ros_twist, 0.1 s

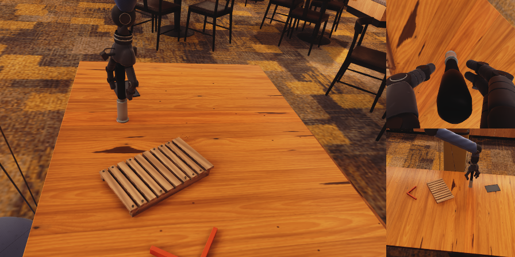R 572 211 138, -4 -1 -100, -50 86 1, 69, tips 0 -47 177, 15 45 178, -15 45 178. Base. Camera 592 -812 708, 20 79 -58, 98 -18 10

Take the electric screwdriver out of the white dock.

twist: {linear: {x: -0.012, y: -0.002, z: 0.045}, angular: {x: 0.05, y: -0.12, z: 0.00}}
gripper: {position: 0.070}
thumb: {thumb_x: 0.000, thumb_y: 0.000, thumb_z: 0.000}
index: {index_x: 0.000, index_y: 0.000, index_z: 0.000}
middle: {middle_x: 0.000, middle_y: 0.000, middle_z: 0.000}
cmd_vel: {linear: {x: 0.000, y: 0.000}, angular: {z: 0.00}}
